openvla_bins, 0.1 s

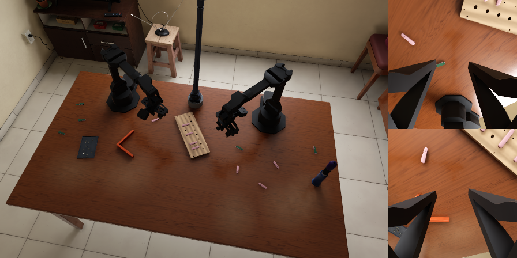R -203 -69 1499, 0 54 84, 83 47 -30, 46. L 167 19 1445, 4 54 84, -51 -71 48, 46. Camera 1395, -1 -55 -83

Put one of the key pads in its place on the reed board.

124 127 140 127 135 137 159 134 133 136 128 142 151 160
